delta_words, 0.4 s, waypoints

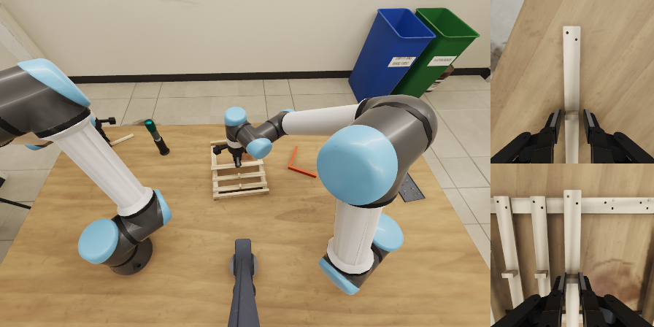R -36 793 511, -1 100 -1, -13 1 99, 17. L -687 818 645, 1 100 0, 55 0 -83, 34. Camera 850, 0 85 53, 100 0 0

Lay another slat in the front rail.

R right 0 close 17 L right 0 close 34
